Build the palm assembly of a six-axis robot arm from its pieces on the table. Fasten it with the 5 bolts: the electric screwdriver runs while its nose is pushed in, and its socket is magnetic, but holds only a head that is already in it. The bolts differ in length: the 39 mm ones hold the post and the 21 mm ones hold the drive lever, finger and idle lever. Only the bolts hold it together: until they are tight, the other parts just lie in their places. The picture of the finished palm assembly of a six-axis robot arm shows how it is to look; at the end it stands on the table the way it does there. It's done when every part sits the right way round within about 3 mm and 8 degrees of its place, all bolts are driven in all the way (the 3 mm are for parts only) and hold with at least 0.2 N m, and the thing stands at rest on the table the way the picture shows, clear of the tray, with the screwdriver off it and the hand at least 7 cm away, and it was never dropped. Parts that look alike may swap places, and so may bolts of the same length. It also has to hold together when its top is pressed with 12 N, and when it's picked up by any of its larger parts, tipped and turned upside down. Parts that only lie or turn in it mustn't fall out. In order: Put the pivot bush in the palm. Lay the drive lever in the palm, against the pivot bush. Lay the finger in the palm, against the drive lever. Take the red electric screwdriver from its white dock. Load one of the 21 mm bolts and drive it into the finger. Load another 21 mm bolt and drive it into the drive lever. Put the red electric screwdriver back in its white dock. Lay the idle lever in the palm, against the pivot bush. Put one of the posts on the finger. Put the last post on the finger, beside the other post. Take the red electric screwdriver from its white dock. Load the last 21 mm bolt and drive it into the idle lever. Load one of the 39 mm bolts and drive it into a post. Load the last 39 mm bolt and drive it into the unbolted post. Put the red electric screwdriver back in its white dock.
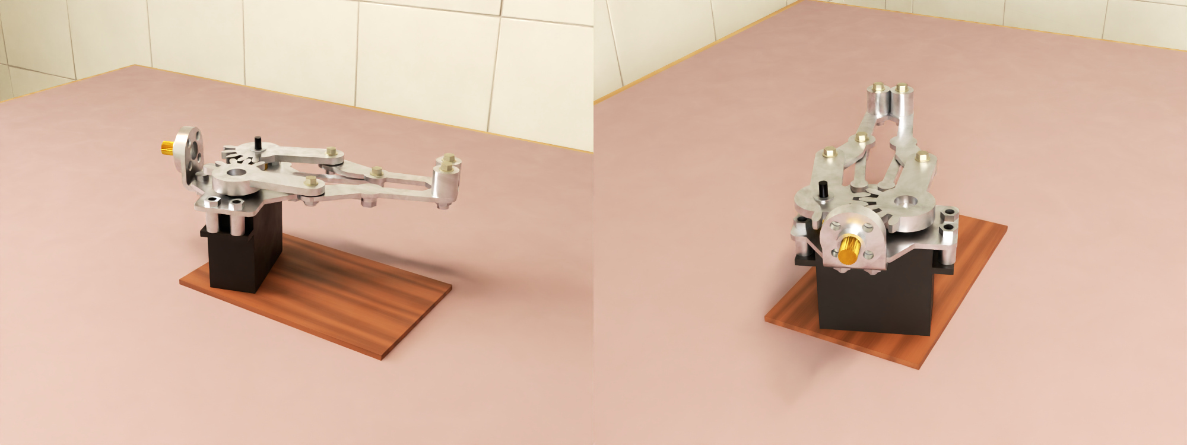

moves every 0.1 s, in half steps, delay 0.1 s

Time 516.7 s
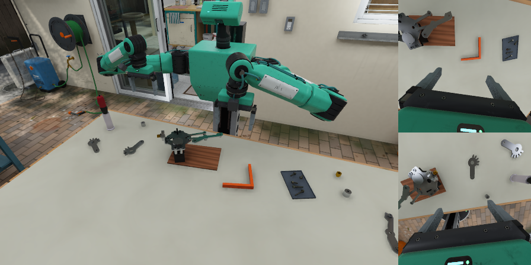C538 R432615479500600500407500537110e372600536 L528614406500600500593500463110e611598415

R501498502 L501498502
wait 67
B500503500
B500515500
B499530500
B498544500
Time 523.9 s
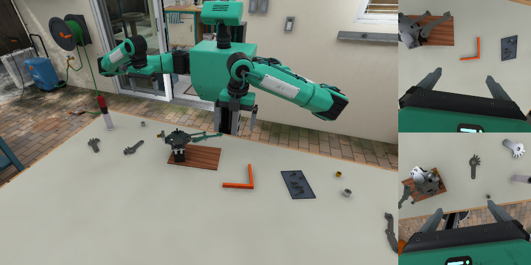C538 R434615478501600500407501537110e374600536 L530614405501600500593499463110e613598415

B498551500
B498551499
L497498503 B499543499
B499529500
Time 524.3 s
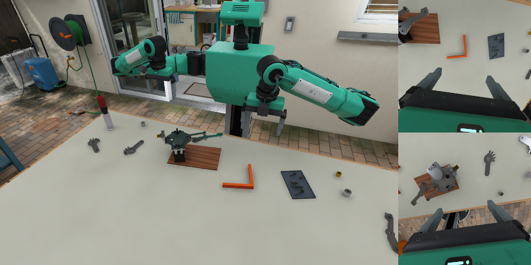C538 R456614470499600500407499537110e393600529 L552614397500600500593500463110e632598408

B500513501
hold
hold
hold
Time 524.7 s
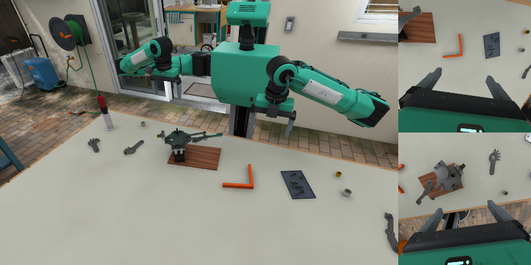C538 R460615469500600500407500537110e400600527 L556614396500600500593500463110e639598405

hold
hold
hold
hold
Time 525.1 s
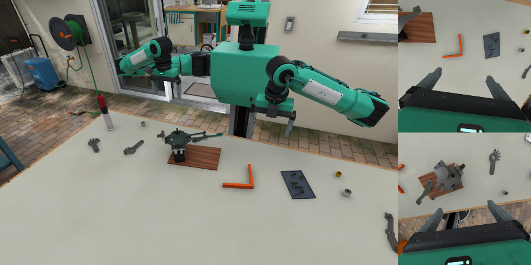C538 R460615468500600500407500537110e400600526 L556614395500600500593500463110e639598405

hold
hold
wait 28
L500500500499502503500
L495500498498504505500
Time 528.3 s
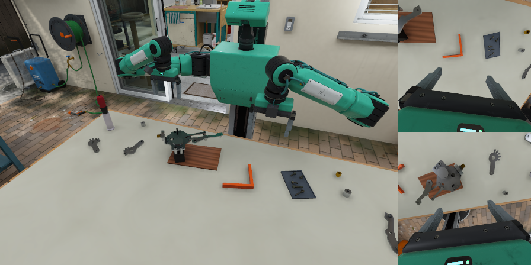C538 R460615469500600500407500537110e400600526 L556614396500600500593500463110e639598405

L489502496496506506500
L483504492495510509500e503498501
L479504487493514514500
L475502483490518517500e507502501
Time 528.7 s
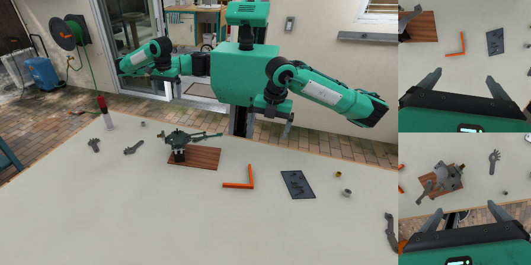C538 R460615469500600500407500537110e400600526 L553615394496600498591503458110e640599405

L470504481486522519500e507502501
L464504478483524521500e510500502
L461502476479528522500
L457494471474532526500e512504503
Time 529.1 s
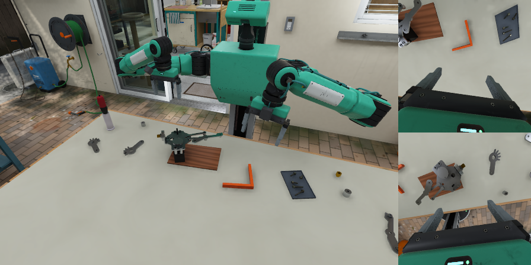C538 R460615469500600500407500537110e400600526 L547616390482598491583510444110e642599406

L455492467470534526500e516502506
L454486465466536526500e516502506
Re500502496 L452482464459540527500e515506504
L451470463453542527500e518502505
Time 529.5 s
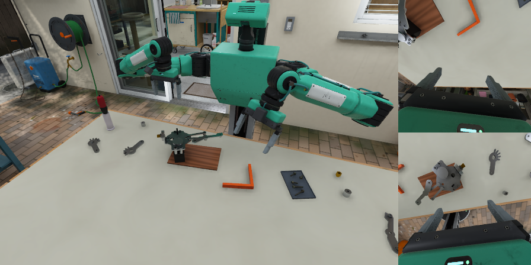C538 R460615469500600500407500537110e400601526 L537615383460589478564510424110e644600407

L452466466448544525500e520504506
L456462469441546524500e518508507
Re500494500 L457450473433546523500e520504506
L461446480428546521500e520506506
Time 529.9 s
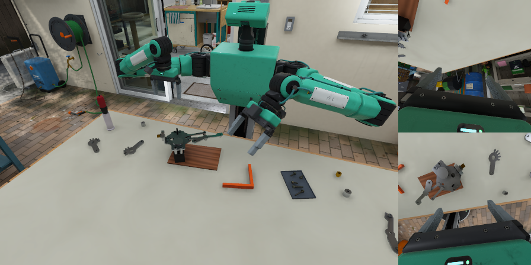C538 R460615469500600500407500537110e400601526 L526608375436569465535486408110e648600408

L465438489422544521500e521506508
Re501502497 L472436495414542518500e522510510
L479430498402540517500
L487424506392536512500e521506508
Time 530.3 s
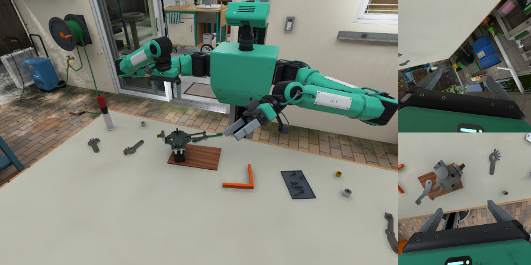C538 R460615469500600500407500537110e400601526 L518596372416537459511439422110e653601410

L495426513380530509500
L500426526370526507500
L503434538365522505500
L505440550366518504500
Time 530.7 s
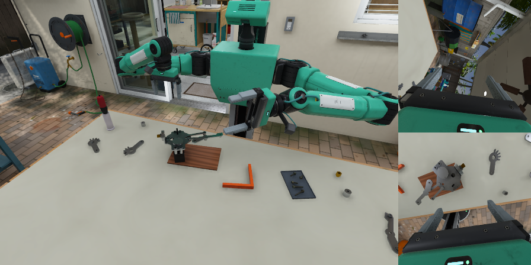C538 R460615469500600500407500537110e400599527 L516581374406497467505400495110e657602412

L502452565372518502500
L501466578378520501500
L503482592380524500500
L506504602384530499500
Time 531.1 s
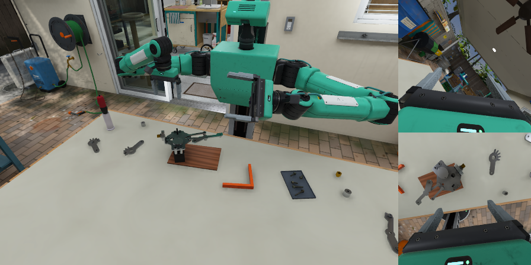C538 R460615468500600500407500537110e400599527 L517570387403476496512438578110e659601412

L512522606387538495500
L519544603390542489500
L528566588395544485500
L537582569401544482500e490480498
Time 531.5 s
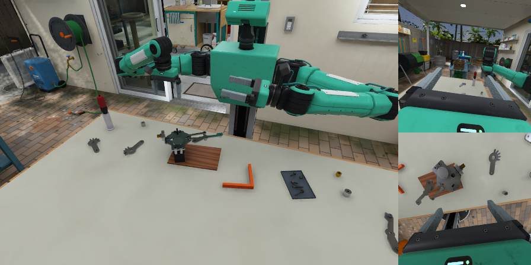C538 R460615468500600500407500537110e400599527 L519575408407493535534515593110e659597413

L547590543407544477500
L555594520412542473500
L561590500419540470500e491480500
L566582482427538469500
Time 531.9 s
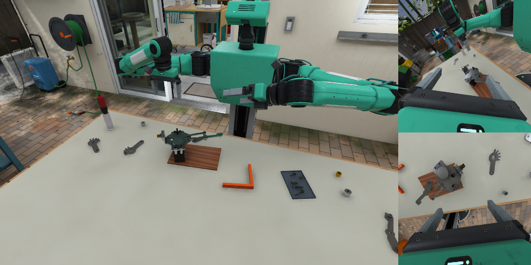C538 R460615468500600500407500537110e400599527 L528594418424539552564559549110e658592413

L571572467435536465500
L573558457440532463500e491478500
L573546453446528462500
L572532449453522464500
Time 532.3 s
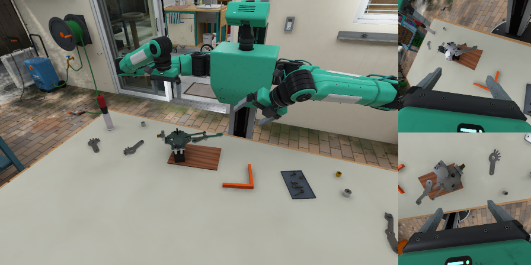C538 R460615468500600500407500537110e400600526 L543610411451578539585553499110e658588413

L568520451460520468500e494486501
L564512452467516469500
L558506457471512469500
L549500463475510474500e493490499
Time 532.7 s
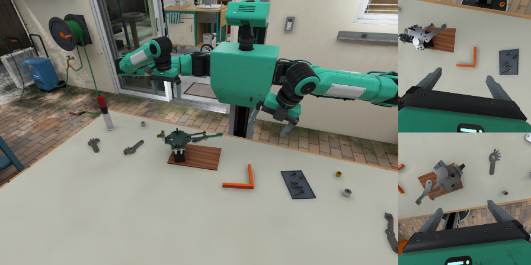C538 R460615469500600500407500537110e400600526 L557615400477596518592527473110e657585414

L544496470480508478500
L536494478483506481500
L528492483487504486500
L519494489493502490500
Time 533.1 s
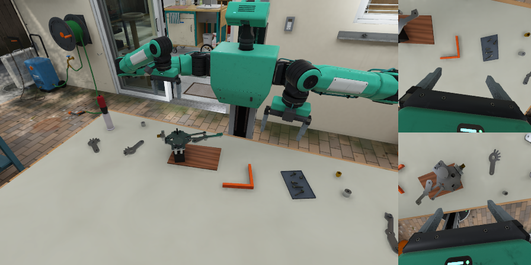C538 R460615468500600500407500537110e400600526 L567615393495600504593506464110e657583415

L511496495497500493500e494504496
L504498498
hold
hold
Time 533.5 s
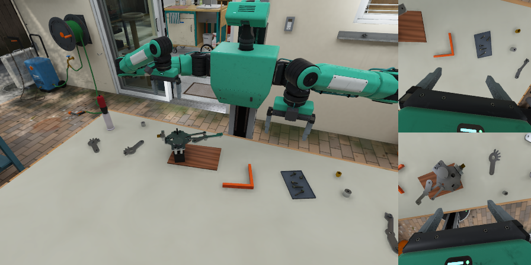C538 R460615468500600500407500537110e400600526 L570615391500600500593500463110e657582414

hold
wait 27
L506504504498500501460
L515510504498500501460
L531522506500498500460
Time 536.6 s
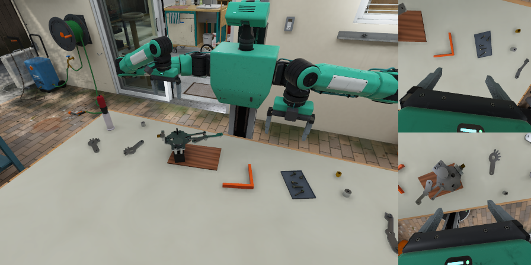C538 R460615468500600500407500537110e400600526 L570615391500600500593500463097e657583414

L547536508501498502460
L561550510501496502465
L575560511500496500500
L582564512500496500500
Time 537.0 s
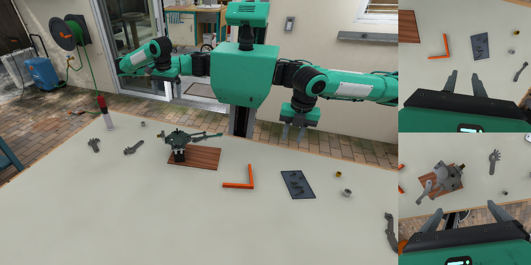C538 R460615468500600500407500537110e400600526 L579623393499600500594501465033e666588418

L584568513500494500500
L584566513500494500500e569532553
Re500504496 L584566511500496500500
L582566512500496500500
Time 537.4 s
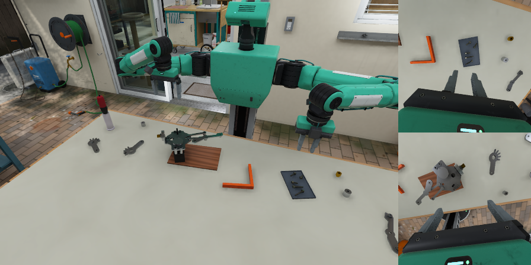C538 R460615468500600500407500537110e400599527 L596637395499600500595501468033e682596429

L583570514499494498500
L582564512499494498500
L583566514500494500500
L583566514
